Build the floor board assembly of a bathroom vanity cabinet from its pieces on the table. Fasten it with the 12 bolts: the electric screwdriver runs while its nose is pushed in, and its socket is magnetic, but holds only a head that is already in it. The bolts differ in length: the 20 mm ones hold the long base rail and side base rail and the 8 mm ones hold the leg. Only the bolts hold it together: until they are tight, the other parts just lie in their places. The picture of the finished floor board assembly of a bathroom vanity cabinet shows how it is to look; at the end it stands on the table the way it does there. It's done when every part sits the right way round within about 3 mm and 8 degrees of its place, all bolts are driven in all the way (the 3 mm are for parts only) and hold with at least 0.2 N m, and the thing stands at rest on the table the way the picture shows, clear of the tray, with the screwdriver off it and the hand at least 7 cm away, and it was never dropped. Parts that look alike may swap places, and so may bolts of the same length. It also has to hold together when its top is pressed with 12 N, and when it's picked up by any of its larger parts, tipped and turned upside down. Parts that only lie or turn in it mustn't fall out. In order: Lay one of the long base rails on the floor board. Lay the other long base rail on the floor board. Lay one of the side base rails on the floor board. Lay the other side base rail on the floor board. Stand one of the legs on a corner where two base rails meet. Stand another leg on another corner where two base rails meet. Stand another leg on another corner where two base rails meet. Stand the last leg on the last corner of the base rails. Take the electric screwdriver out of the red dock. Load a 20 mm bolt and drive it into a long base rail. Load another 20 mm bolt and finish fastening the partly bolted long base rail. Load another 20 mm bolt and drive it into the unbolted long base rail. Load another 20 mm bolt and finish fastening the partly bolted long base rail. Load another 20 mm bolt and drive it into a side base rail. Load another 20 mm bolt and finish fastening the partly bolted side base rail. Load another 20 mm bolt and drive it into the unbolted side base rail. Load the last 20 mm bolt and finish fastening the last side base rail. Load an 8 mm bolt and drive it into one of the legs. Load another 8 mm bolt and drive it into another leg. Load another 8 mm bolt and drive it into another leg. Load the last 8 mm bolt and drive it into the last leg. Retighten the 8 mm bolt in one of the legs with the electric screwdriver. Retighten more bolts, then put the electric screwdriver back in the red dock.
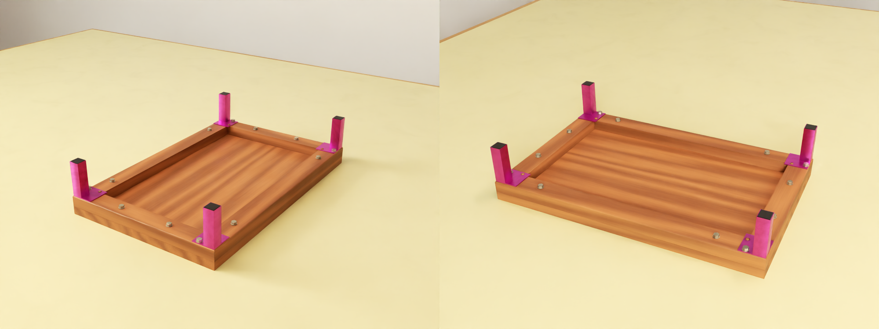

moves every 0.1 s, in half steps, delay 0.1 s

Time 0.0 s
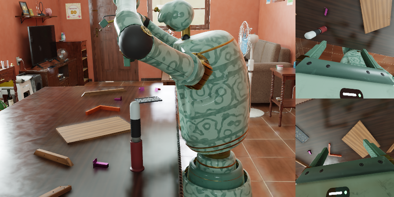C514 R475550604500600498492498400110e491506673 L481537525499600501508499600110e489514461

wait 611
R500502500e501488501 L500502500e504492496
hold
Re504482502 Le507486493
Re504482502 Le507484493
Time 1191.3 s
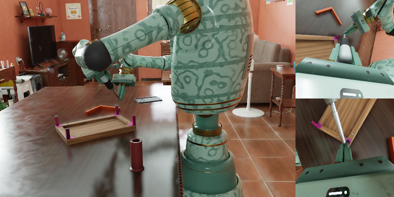C514 R461596616481582446406501535002e540556669 L449565585525565571588454511032e459525480

L503502497510526526500
L507500499510526526500
L507498502510526526500
L504496504510526526500
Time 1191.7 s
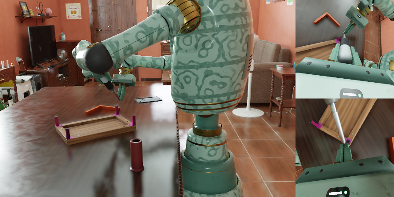C514 R461596616481582446406501535002e540556668 L449566585525565572596473491032e461527479

L501494504510526526500
L498496504512526525500
L499500501512526525500
L500502500512526525500
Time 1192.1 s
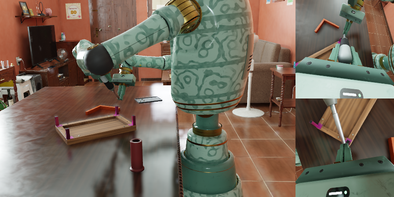C514 R461596616480581445406501535001e540556669 L449566586527565571595493471032e461528480

L503500497512524525500
L504498499510524526500
L503496500510526526500
L501496501510526526500
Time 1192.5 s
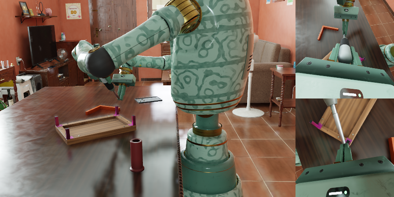C514 R461596616481581445406501535001e540556668 L449566585527565571588513454032e462530480

L501498501512526525500
L501498501512526525500
L501498501510526526500
L503498500510526526500
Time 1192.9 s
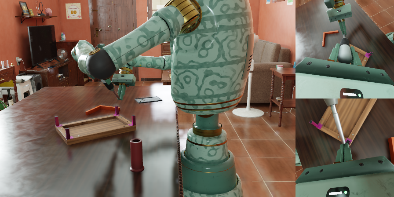C514 R461596616481581445406501535002e540556668 L448566586529566570572533439032e462532481

L503498500512526525500
L503498500509522522500
L503498500505512512500
hold
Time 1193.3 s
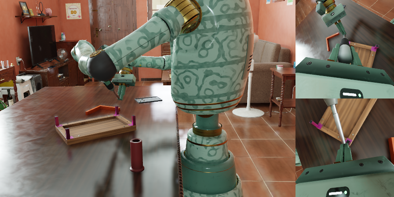C514 R461596616481581445406501535001e540556668 L448566586529566569552549431032e462533482

hold
hold
hold
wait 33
R500500497500500500514
